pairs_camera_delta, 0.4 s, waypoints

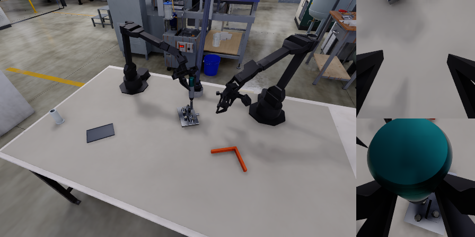R 74 -166 930, 39 92 8, -86 39 -33, 31. L 224 -56 932, -28 60 75, 34 -67 67, 66. Camera 738, -2 -71 -71

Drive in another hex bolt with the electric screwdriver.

R: position x=-1 y=+1 z=+0 rotation rx=-0.1 ry=-0.1 rz=+0.0 grip=-5
